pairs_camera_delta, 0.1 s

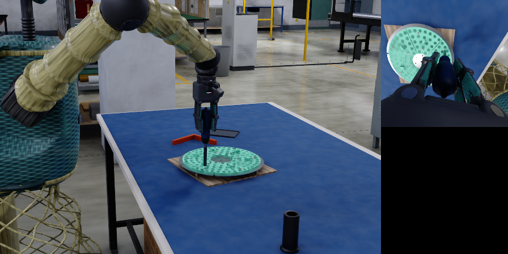R 51 -7 1689, -1 96 29, -96 7 -27, 34. Base. Camera 646, 0 -96 -27

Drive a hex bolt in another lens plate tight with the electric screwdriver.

position x=+0 y=+2 z=+0 grip=-10 | base forward=+0 left=+0 turn_left=+0.0
